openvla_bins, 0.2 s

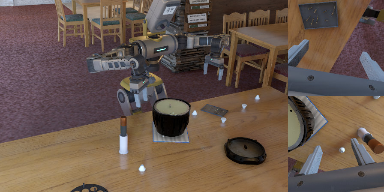R -10 27 1637, 11 89 44, -47 43 -77, 62. L 429 -131 2086, -3 90 43, -62 -35 70, 110. Base. Camera 991, 2 -90 -44

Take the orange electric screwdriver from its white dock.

100 139 109 129 145 148 144 128 128 128 128 128 128 255 128 128 128
